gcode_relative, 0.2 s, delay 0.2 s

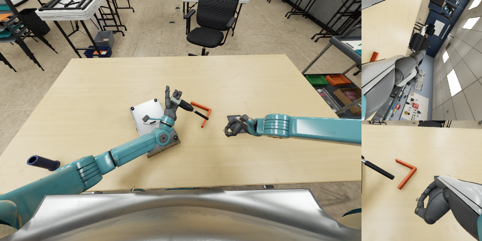R 395 -213 839, -11 59 -80, 87 -33 -36, 0, tips 18 38 106, 19 51 108, 6 45 62. L 531 -9 990, 38 -47 80, -87 11 48, 0, tips 66 -94 80, 22 -43 78, 5 -40 76. Base. Head -1 58. Camera 131 -2 1368, 53 -1 -85, -2 -100 0

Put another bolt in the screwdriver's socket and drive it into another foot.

T1 G91 G1 X0.3 Y3.2 Z1.1 A1.3 B-1.4 C1.3 S0.0
